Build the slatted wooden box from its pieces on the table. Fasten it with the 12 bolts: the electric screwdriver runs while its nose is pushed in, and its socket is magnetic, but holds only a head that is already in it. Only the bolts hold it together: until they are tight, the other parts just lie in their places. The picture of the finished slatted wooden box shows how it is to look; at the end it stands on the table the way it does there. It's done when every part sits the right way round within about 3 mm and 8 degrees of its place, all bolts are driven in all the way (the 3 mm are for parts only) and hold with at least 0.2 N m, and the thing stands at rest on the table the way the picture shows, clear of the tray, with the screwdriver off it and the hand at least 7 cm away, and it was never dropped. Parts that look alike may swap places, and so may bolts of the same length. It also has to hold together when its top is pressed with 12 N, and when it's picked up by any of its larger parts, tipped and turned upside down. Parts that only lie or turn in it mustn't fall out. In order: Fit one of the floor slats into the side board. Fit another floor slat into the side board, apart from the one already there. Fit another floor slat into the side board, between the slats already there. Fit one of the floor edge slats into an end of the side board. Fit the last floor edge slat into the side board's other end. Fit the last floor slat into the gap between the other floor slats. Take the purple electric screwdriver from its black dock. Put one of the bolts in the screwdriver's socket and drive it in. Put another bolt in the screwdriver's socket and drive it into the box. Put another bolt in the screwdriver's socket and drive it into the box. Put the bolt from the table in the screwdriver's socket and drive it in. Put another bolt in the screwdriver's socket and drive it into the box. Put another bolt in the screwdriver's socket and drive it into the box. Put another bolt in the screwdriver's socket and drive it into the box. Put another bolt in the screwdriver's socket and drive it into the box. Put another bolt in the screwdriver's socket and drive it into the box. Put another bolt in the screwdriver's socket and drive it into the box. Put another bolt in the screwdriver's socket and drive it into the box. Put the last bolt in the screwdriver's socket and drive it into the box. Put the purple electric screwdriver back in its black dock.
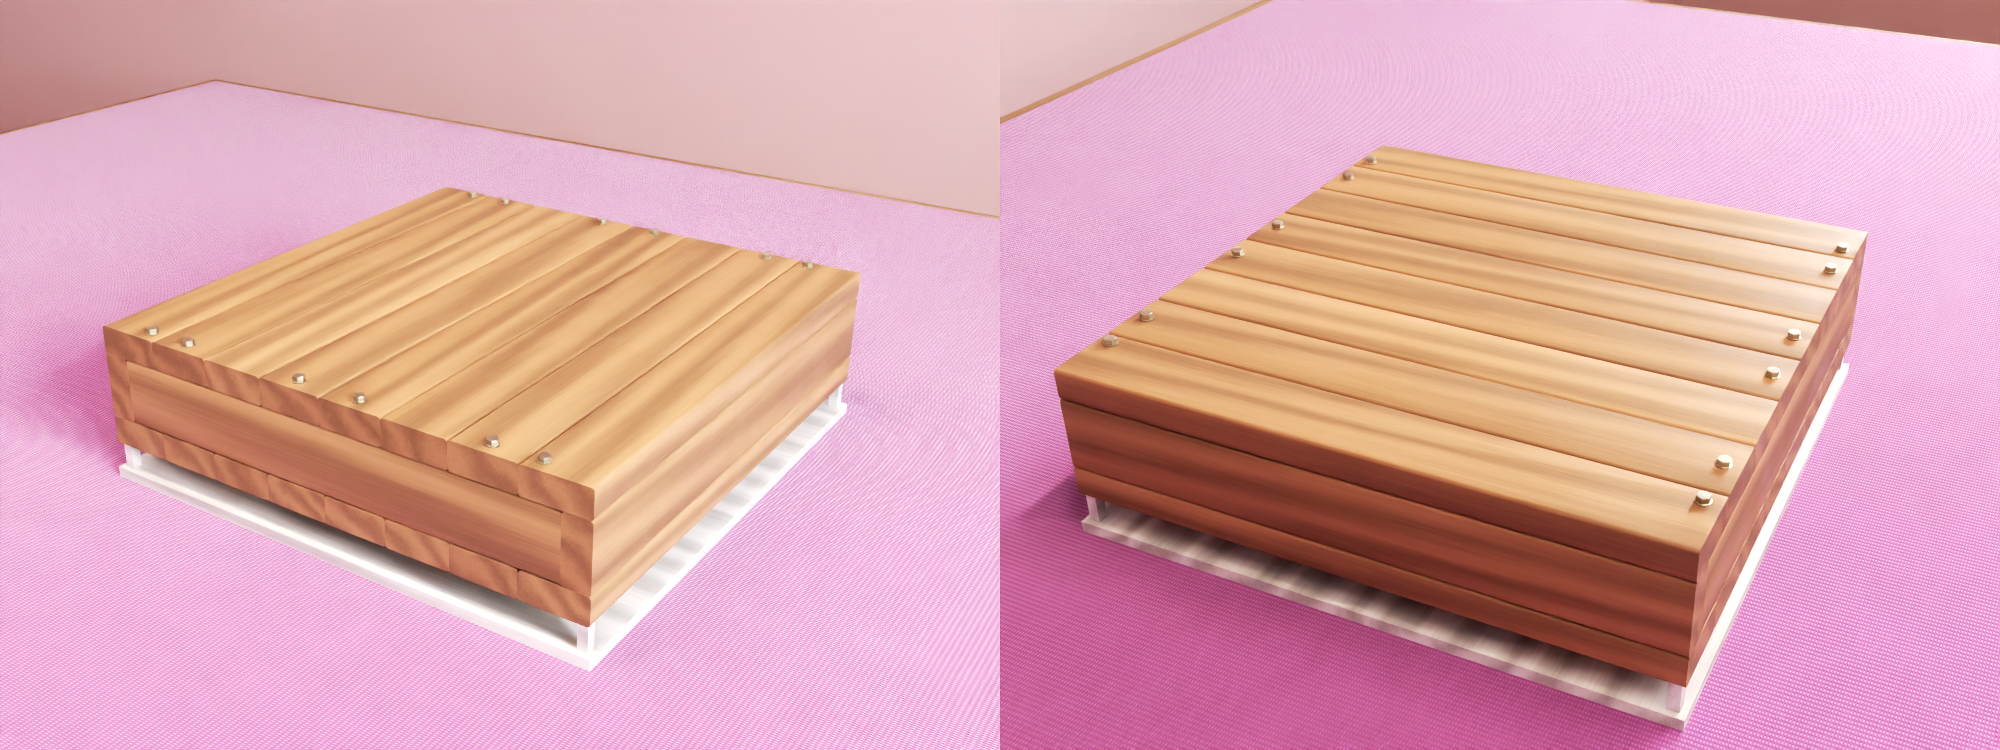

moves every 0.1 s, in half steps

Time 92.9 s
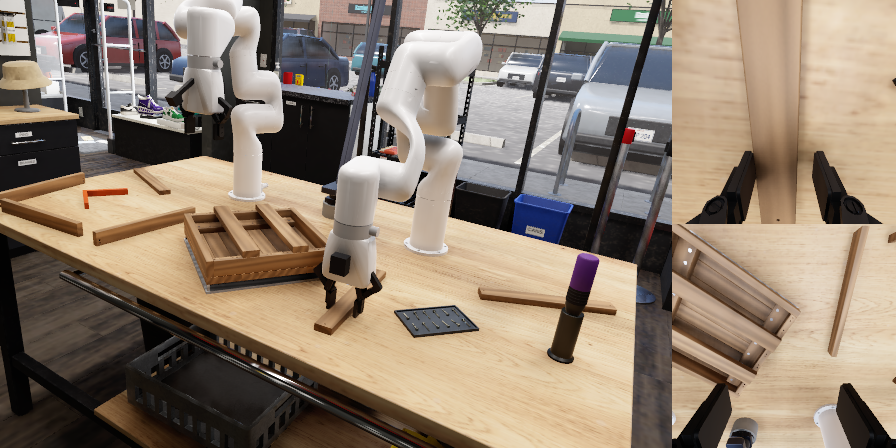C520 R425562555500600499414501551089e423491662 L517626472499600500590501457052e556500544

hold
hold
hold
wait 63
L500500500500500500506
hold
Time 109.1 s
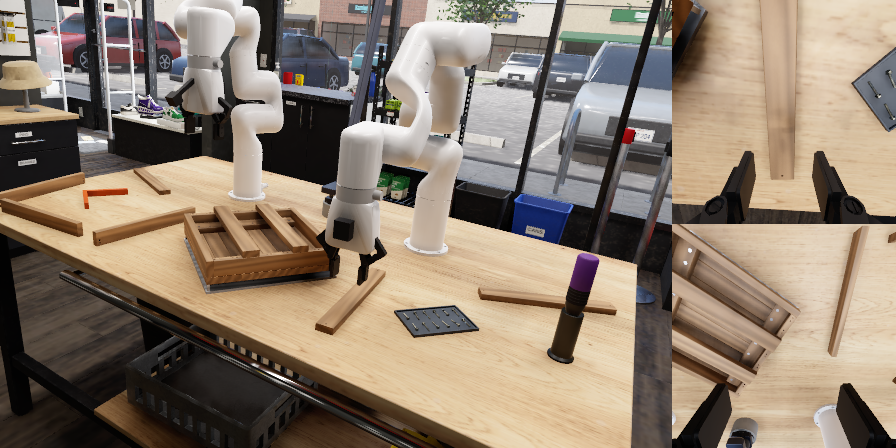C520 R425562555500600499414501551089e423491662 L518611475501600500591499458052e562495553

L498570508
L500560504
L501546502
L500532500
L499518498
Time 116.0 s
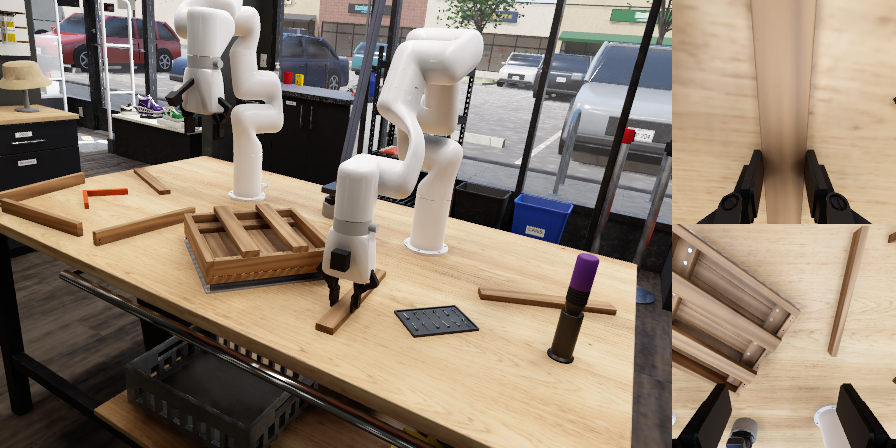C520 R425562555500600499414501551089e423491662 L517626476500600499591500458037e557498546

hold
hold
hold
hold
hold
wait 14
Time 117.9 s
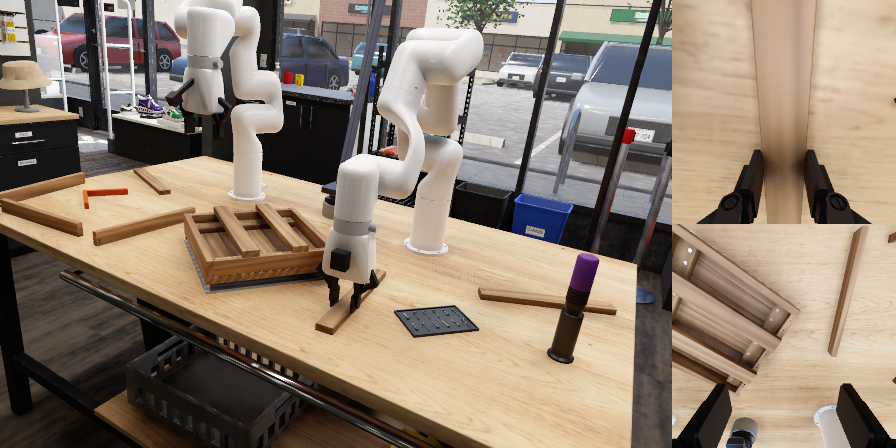C520 R425562555500600499414501551089e423491662 L517626476500600499591500458037e557498546

hold
hold
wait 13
R498500501500500500497 L500498500
R498502504500502500500 L498492501
R495502510500504500489 L499482503
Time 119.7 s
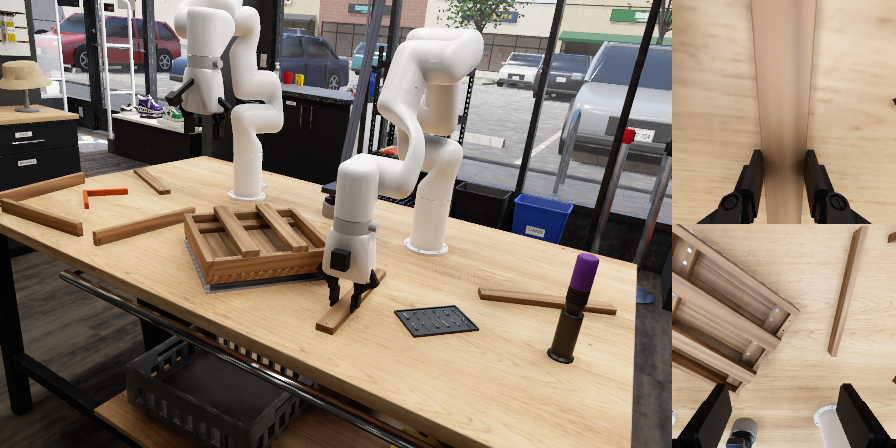C520 R425562555500600499414501551089e423491662 L517626476500600499591500458037e557498547

R492504517500508500500 L499470503
R484504524500512500487 L499458503503500501500
R479510534500518500500 L498444504506500499500
R471510545500522500487 L494430506511500498500
R463512555500526500500 L487422510517502497500
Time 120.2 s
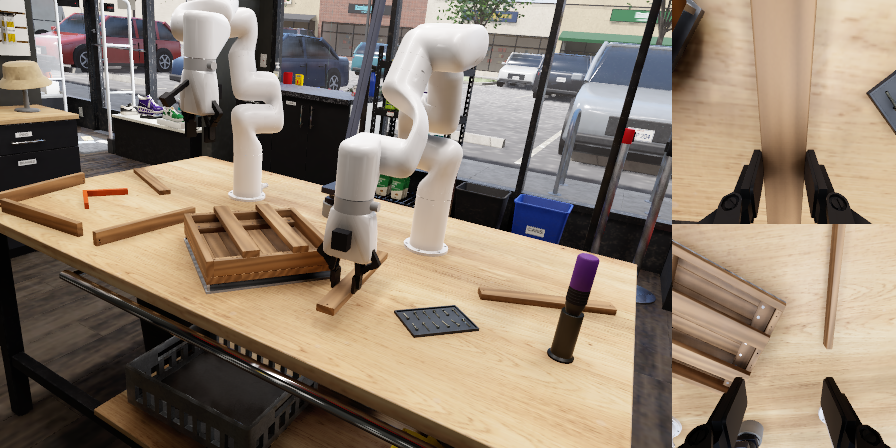C520 R420564563500600499421501562062e419493669 L517613477501600503591501458037e562495552

R457516564500532500496 L480416517525502494500
R451520570500536500500 L474412527534504494500
R448524576500540500500 L470408539540504492500
R444526581500542500500 L466412551544506492500
R445530583502542499500 L463416558544506492500
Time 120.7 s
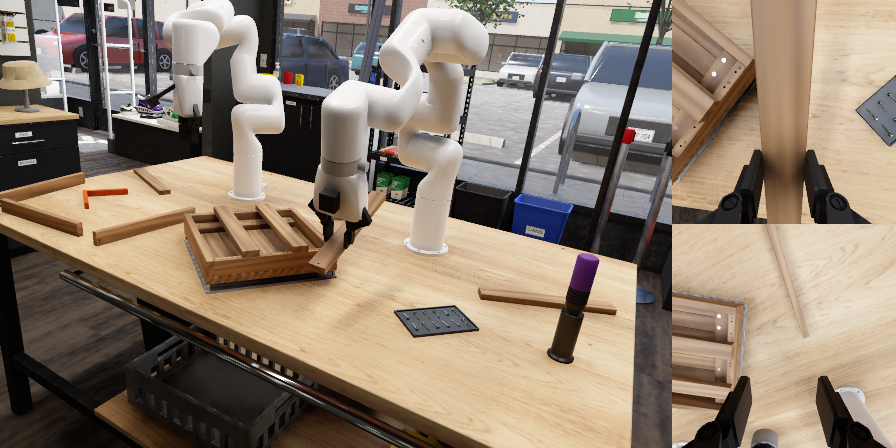C520 R407569581500600498446501584058e417499688 L510591485506595530590508457037e561496552

R442532585502544499500 L463414562547506493500
R444532585500544500500 L465412561547504493500
R445534587501544502500e532538567 L463416562550504493500
R447534586501544502500 L460420562550504493500
R448534583502544499500 L459426560545504494500
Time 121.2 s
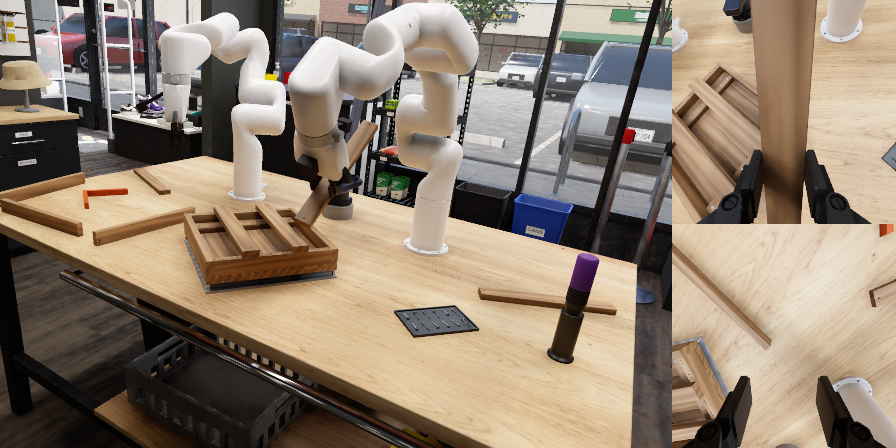C520 R393578604500600499483501598058e424508706 L501569501513576563589519459037e554501543

R447530582500544500500 L461434554541504494500
R451528581501544502500 L466448544535504495500
R451528581501544502500 L475464532528502497500
R447530586502544499500 L483478522520500497500
R444530588502544499500 L489486513512500500500
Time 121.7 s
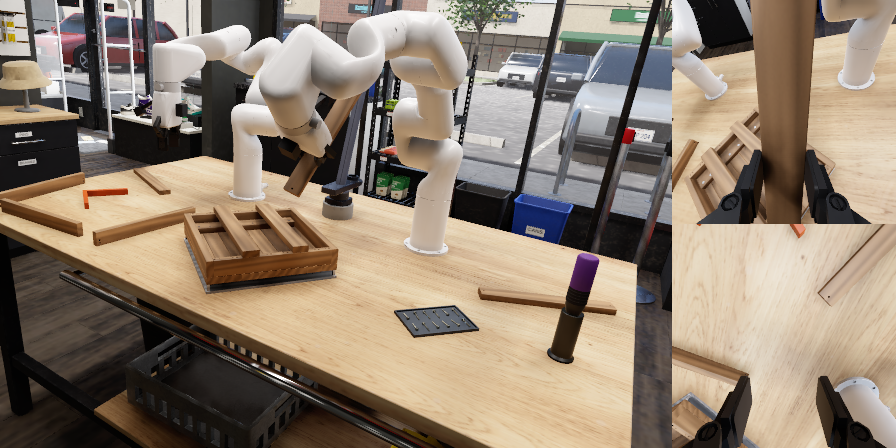C520 R381585623500600499519501598058e439515714 L494557511517558580589526462037e548508536

R440526586501544502500
R442524582501542502500 L498498501502500499500
R440524586501544502500e529494487
R441526587501544502500
R443524584501542502500
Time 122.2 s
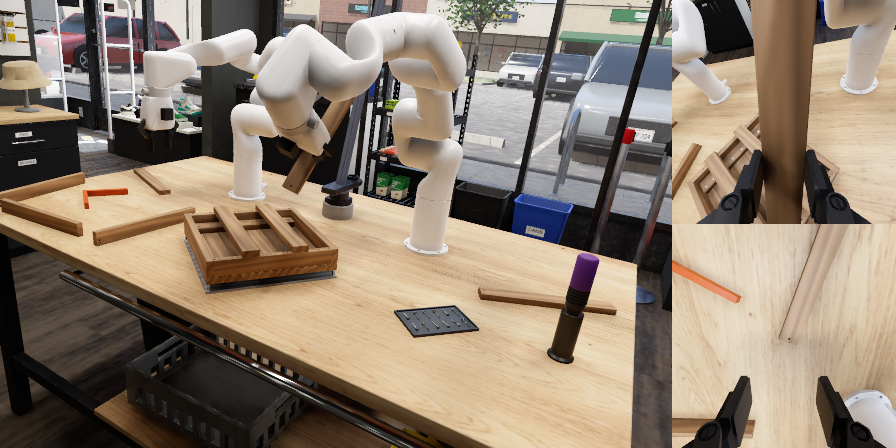C520 R364592648500600499559501581058e448514711 L493556512517555582589527463037e547509535

R451522577501538502500
R460518564501532502500
R470514546501522502500
R478508530501516502500
R489504516500510500500
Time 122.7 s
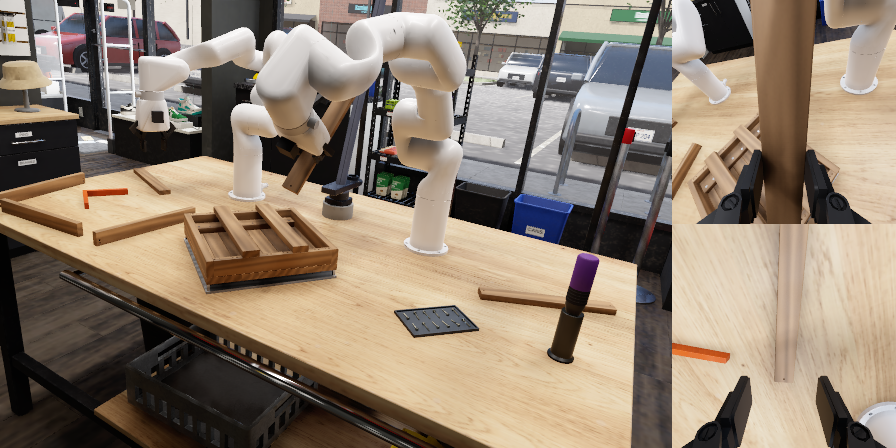C520 R355597662500600499577501564058e448509707 L493556512517555582589527463037e547509535

R494502506
hold
hold
hold
hold
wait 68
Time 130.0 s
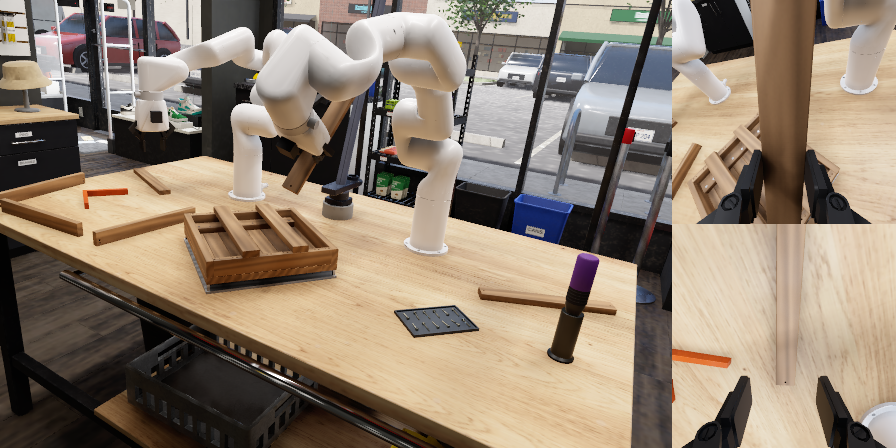C520 R354597663499600499579501562058e448509706 L493556512517555582589527463037e547509535

L496502500499502503500
L489502502500504507500
L481504507497510514500
L476508510494514520500
L467512515490520530500
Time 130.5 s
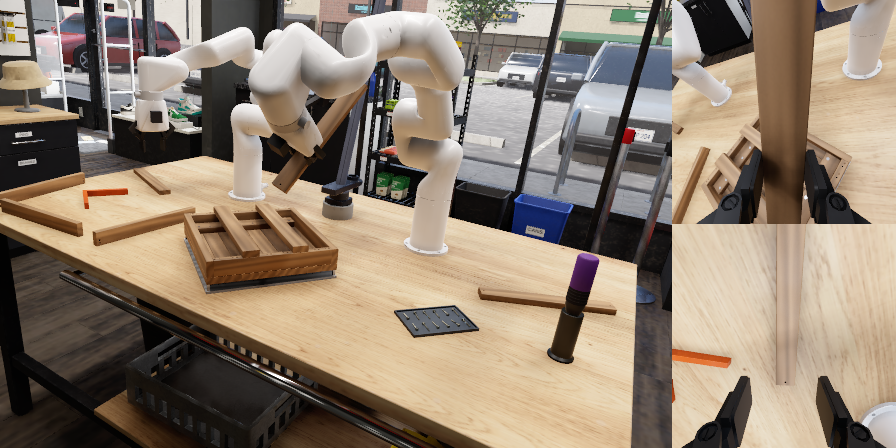C520 R354597663500600499579501562058e448509706 L488558514517559579582536455037e547508536

L461516517489526535500
L452518522486530539500
L447522525484534540500
L448522522483536541500
L443524525484538540500
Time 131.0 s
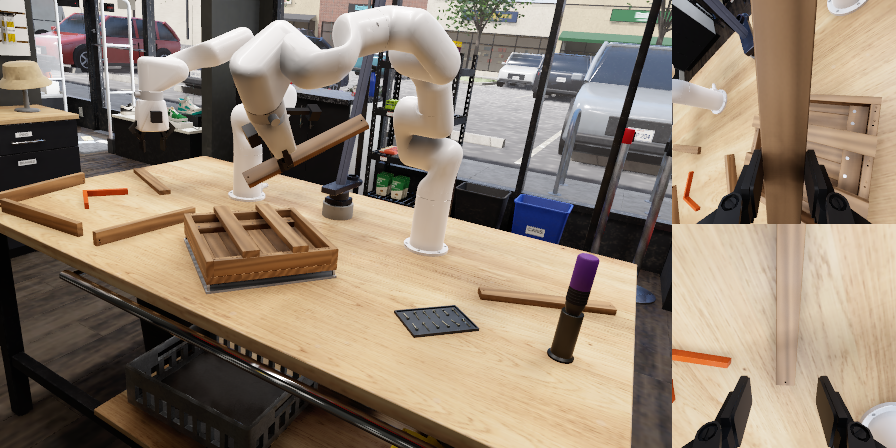C520 R354597663499600499579501562058e448509706 L476563519515574565548553430037e547505542

L445524524483540538500
L448524522484540535500
L447522525482542536500
L447524525482542532500
L447526525481544530500
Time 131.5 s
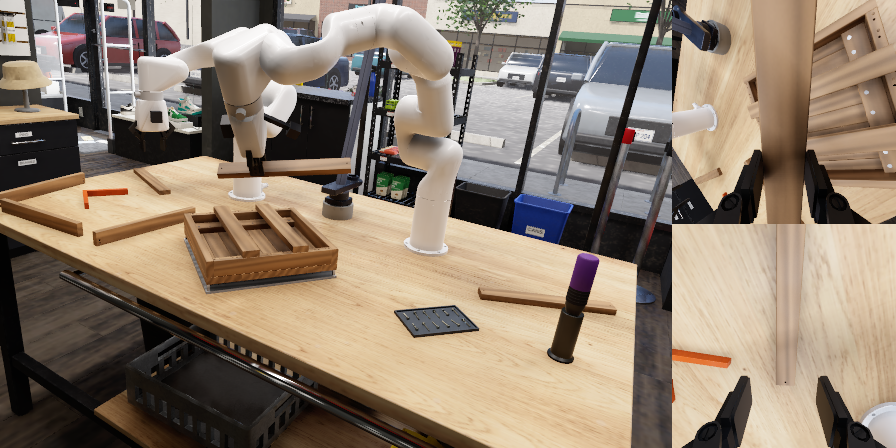C520 R354597663499600499579501562058e448509706 L462570526511587549500549413037e546503547

L448530522481546530500
L450526521482544528500
L448526522481546526500
L448530522479548522500
L448532518479550522500
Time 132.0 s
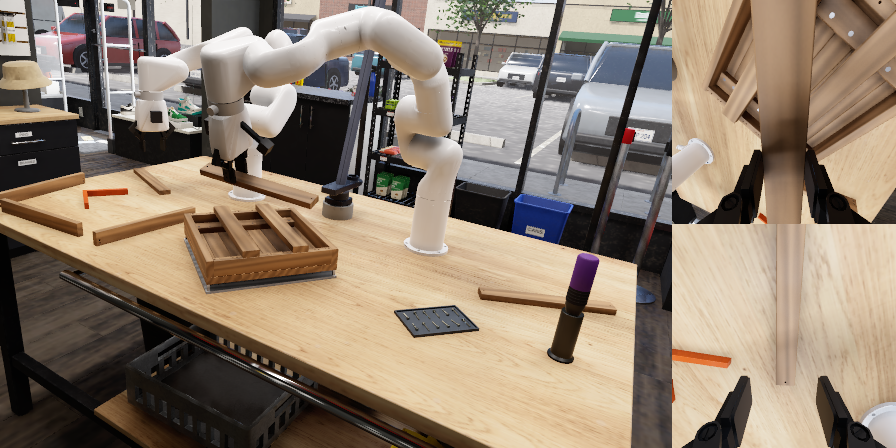C520 R354597663499600499579501562058e448509706 L448577531507595530453529417037e543503551

L452534517479550520500
L455536518480550517500
L460540519478548514500
L463542516479546512500e484504517
L469542514481542511500
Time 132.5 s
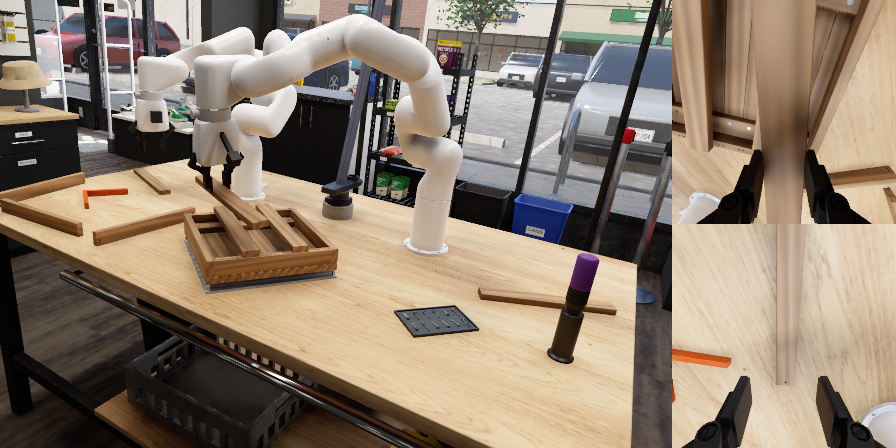C520 R354597663499600499579501562058e448509706 L437587536502599511418508443037e538504554

L479546508484536508500
L485546502487526506500
L490546503490518503500
L497538499494508501500
L501530497
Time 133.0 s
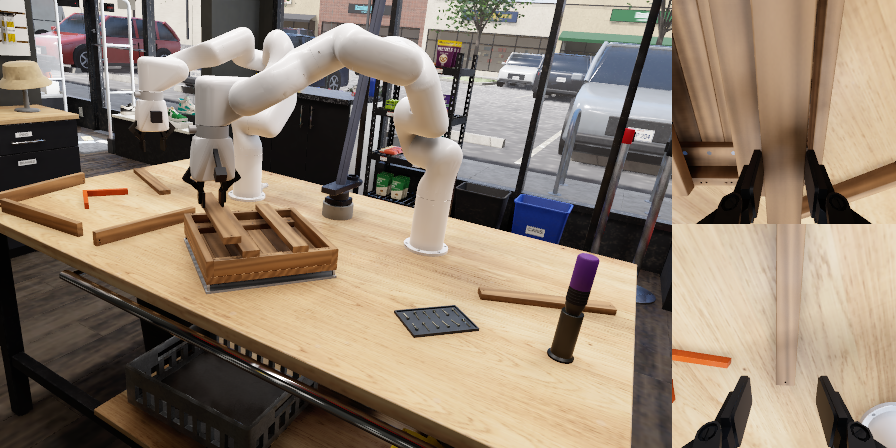C520 R354597663499600499579501562058e448509706 L434598537500600502409500458037e535506555

L502522499
L501512502
L498506501
L498500501498502501500
hold
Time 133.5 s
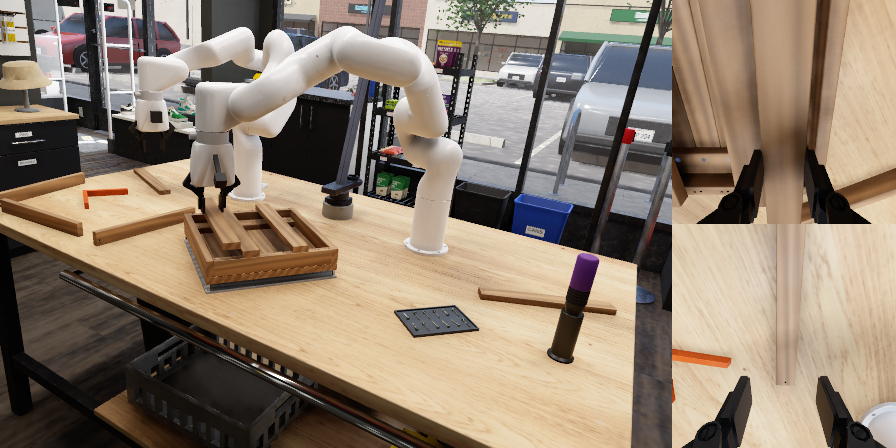C520 R354597663499600499579501562058e448509706 L435601537499600501409500459037e535507554

hold
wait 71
L502500499
L502504499
L501508497
L502514499499498498500
